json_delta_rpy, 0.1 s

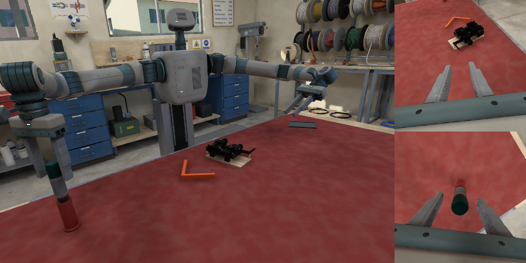R 565 -738 183, 0 1 -100, -77 -64 0, 79. L 640 214 169, -15 -82 -55, -98 18 0, 40. Base. Camera 1245 -705 481, -79 51 -35, 57 82 -7

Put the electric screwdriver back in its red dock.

{"right": {"position": {"x": 0.7, "y": 0.3, "z": 16.8}}}
